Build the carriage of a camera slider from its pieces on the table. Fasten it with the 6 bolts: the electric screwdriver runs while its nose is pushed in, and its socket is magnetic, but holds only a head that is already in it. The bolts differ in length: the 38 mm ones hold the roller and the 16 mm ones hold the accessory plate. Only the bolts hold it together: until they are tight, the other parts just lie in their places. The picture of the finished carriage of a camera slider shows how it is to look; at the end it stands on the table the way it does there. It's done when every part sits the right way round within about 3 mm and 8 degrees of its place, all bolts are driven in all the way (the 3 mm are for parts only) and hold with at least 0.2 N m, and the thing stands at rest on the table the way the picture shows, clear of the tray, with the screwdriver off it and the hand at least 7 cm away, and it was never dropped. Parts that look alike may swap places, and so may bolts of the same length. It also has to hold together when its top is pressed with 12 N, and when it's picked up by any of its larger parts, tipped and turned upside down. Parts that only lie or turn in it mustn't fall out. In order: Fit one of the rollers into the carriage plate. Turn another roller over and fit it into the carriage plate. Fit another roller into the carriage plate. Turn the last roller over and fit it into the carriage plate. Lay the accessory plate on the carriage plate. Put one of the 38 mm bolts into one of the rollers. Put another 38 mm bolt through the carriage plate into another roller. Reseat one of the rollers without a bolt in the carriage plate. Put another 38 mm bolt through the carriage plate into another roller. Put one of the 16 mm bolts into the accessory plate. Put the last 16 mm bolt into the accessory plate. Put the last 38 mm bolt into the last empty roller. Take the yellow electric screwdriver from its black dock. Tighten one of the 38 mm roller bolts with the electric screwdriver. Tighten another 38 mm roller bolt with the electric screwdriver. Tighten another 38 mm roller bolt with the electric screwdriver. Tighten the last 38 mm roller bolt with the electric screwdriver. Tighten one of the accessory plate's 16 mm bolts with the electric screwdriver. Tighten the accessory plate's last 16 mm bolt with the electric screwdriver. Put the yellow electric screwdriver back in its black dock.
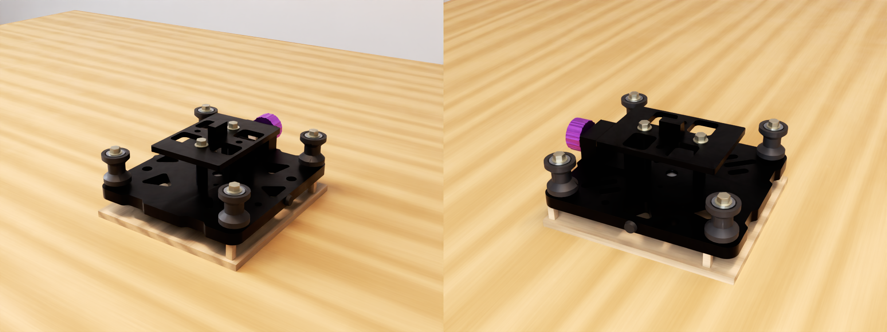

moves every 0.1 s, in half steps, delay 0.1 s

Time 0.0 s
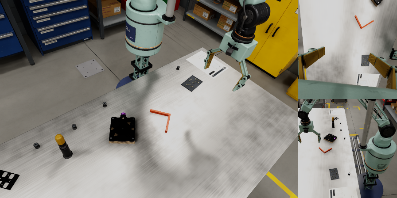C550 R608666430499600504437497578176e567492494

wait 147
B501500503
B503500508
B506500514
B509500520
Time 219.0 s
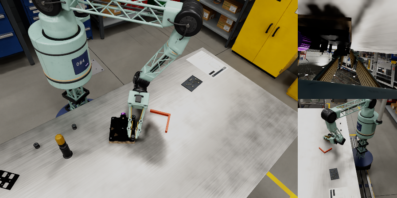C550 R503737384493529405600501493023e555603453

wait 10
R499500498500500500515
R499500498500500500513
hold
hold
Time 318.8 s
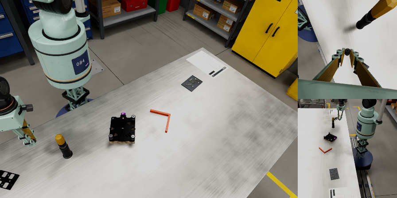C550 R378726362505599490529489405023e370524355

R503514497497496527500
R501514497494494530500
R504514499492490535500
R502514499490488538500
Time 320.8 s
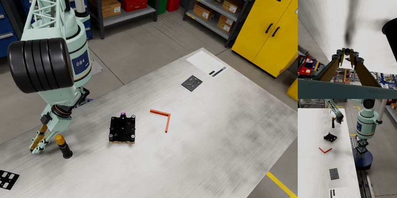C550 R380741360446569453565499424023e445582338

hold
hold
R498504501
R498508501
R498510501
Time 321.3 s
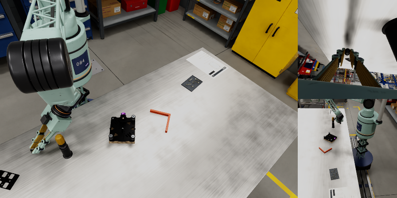C550 R380741360446570453565499424023e445582338

R498508501
R498508501
R500508500
R501510502
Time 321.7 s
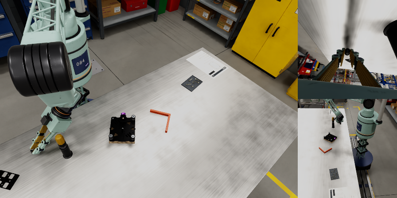C550 R380743360446569453565499424023e445584337

R501510502
R501510502
R503508501
R500500500
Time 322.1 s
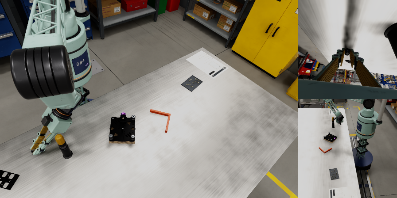C550 R380745360445569453565499424023e445587337

hold
hold
hold
hold
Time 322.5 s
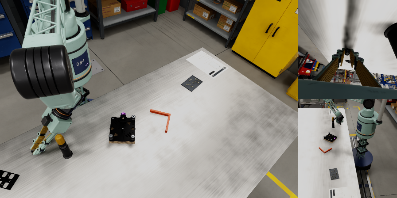C550 R380745360446569453565499424023e445586337

hold
hold
hold
R500500500500500500517
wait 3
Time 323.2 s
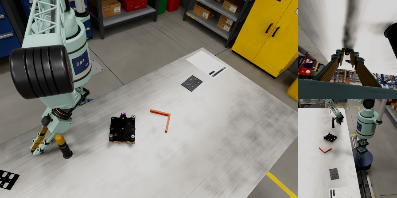C550 R380745360446569453565499424033e445586337

hold
R500494500
R498482501
R498468501
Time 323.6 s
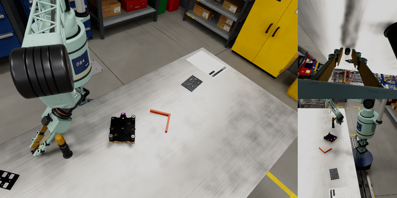C550 R380744360446569453565499424040e445586337

R497458499
R499466498
hold
R500498500
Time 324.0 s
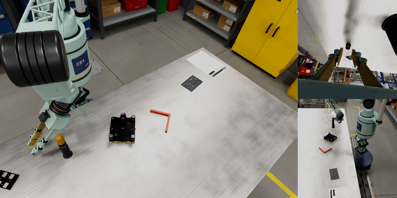C550 R380737360446570453565499424040e444577338

hold
hold
hold
hold
hold
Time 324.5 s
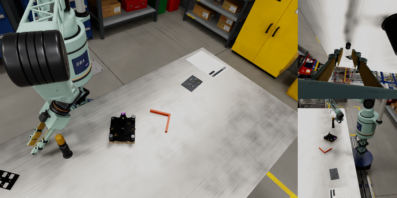C550 R380737360446570453565499424040e444577339

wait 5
R500496500
R502484499
R502476499502504495500
R500480500508510486500
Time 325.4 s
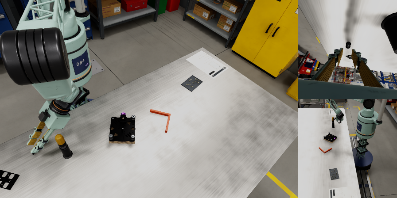C550 R380735360446570453565499424040e444576339

R498490501514516480500
R497496499518518472500
R497496497518520468500
R494498496517518466500
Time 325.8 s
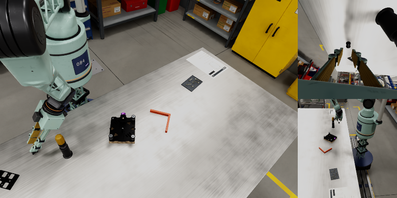C550 R379733360452580465556497417040e433560340

R496498495517516464500
R498500494516514462500
R496498495516514462500
R497498497515512460500
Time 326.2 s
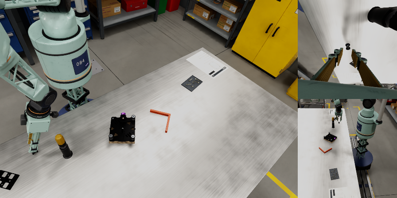C550 R378733359467592478545495411040e411543343

R497498497513510459500
R495498498512508462500
R495500498508506465500
R496500495505504468500
